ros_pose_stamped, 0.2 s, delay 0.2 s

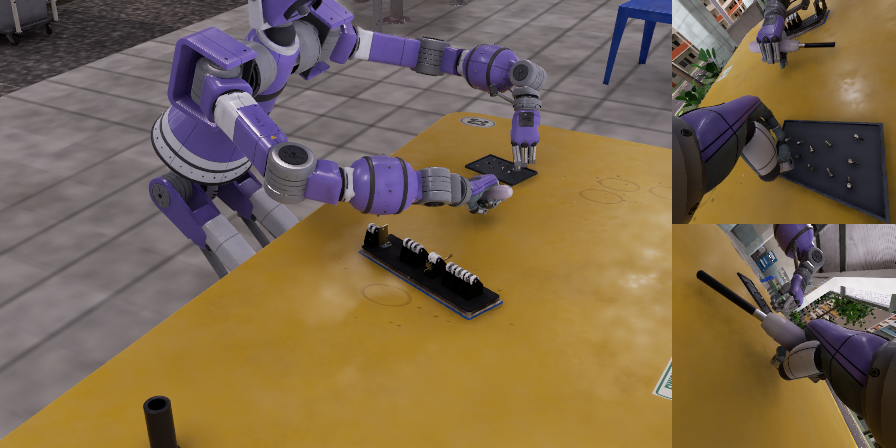R 640 41 16, 38 38 -84, 0 91 41, 0, tips 35 64 102, 21 38 67, 6 37 67, -10 35 60. L 596 278 19, 0 0 -100, -40 91 0, 2, tips 18 -35 107, 18 -59 108, 6 -43 74, -10 -40 66. Base. Camera 1275 -1522 905, -49 73 -48, 84 54 -3
right_pose: {position: {x: 0.6402, y: 0.0410, z: 0.0160}, orientation: {x: 0.042, y: 0.959, z: 0.207, w: 0.192}}
right_gripper: {position: 0.0000}
right_thumb: {thumb_x: 0.0349, thumb_y: 0.0640, thumb_z: 0.1022}
right_index: {index_x: 0.0206, index_y: 0.0381, index_z: 0.0673}
right_middle: {middle_x: 0.0060, middle_y: 0.0373, middle_z: 0.0668}
right_ring: {ring_x: -0.0096, ring_y: 0.0350, ring_z: 0.0602}
left_pose: {position: {x: 0.5957, y: 0.2780, z: 0.0193}, orientation: {x: -0.206, y: 0.979, z: 0.000, w: 0.002}}
left_gripper: {position: 0.0017}
left_thumb: {thumb_x: 0.0179, thumb_y: -0.0346, thumb_z: 0.1068}
left_index: {index_x: 0.0184, index_y: -0.0593, index_z: 0.1079}
left_middle: {middle_x: 0.0063, middle_y: -0.0433, middle_z: 0.0742}
left_ring: {ring_x: -0.0098, ring_y: -0.0403, ring_z: 0.0657}
base: {forward: 0.0000, left: 0.0000, turn_left: 0.000}

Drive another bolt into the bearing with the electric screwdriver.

right_pose: {position: {x: 0.6399, y: 0.0408, z: 0.0168}, orientation: {x: 0.043, y: 0.959, z: 0.206, w: 0.190}}
right_thumb: {thumb_x: 0.0343, thumb_y: 0.0652, thumb_z: 0.1014}
right_index: {index_x: 0.0209, index_y: 0.0463, index_z: 0.0575}
right_middle: {middle_x: 0.0051, middle_y: 0.0464, middle_z: 0.0589}
right_ring: {ring_x: -0.0096, ring_y: 0.0450, ring_z: 0.0542}
left_pose: {position: {x: 0.5954, y: 0.2779, z: 0.0195}, orientation: {x: -0.206, y: 0.978, z: 0.000, w: 0.002}}
left_gripper: {position: 0.0011}
left_thumb: {thumb_x: 0.0179, thumb_y: -0.0347, thumb_z: 0.1068}
left_index: {index_x: 0.0182, index_y: -0.0589, index_z: 0.1079}
left_middle: {middle_x: 0.0063, middle_y: -0.0435, middle_z: 0.0743}
left_ring: {ring_x: -0.0099, ring_y: -0.0403, ring_z: 0.0658}
base: {forward: 0.0000, left: 0.0001, turn_left: 0.000}
